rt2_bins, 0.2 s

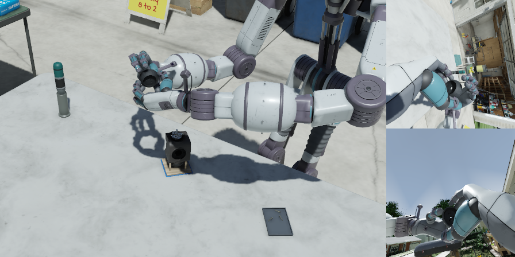R 721 -150 341, 43 90 0, 45 -21 87, 84, tips 21 6 153, 34 110 155, 9 110 154. L 729 -135 339, -40 -92 0, -79 35 50, 54, tips 21 -19 153, 34 -94 155, 9 -93 154. Base. Camera 1482 913 1112, -54 -59 -60, -76 64 5

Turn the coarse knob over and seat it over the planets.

0 122 116 129 128 128 128 75 128 128 128 128 128 128 128 128 128 130 133 128 128 128 128 170 129 127 128 128 128 128 128 128 128 128 128 128
